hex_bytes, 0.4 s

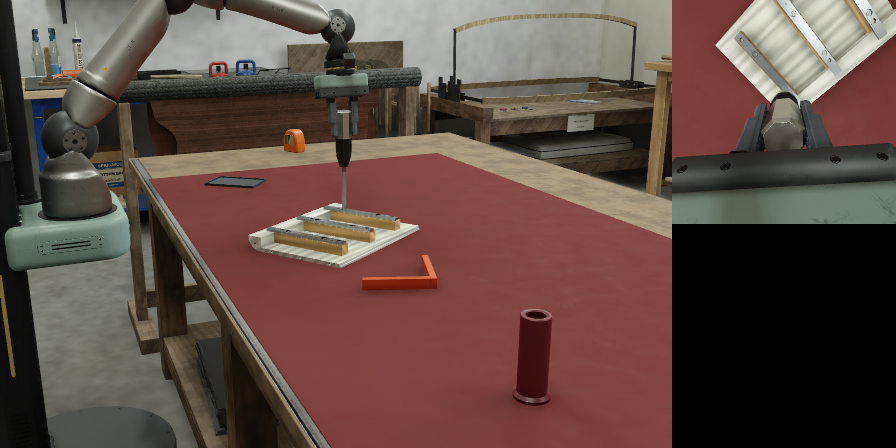R 13 280 1721, 5 98 -17, -95 0 -31, 33. Base. Camera 496, 0 28 96, 100 2 0

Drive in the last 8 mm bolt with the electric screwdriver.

7FF7FC80F86B80259DFFF800800800
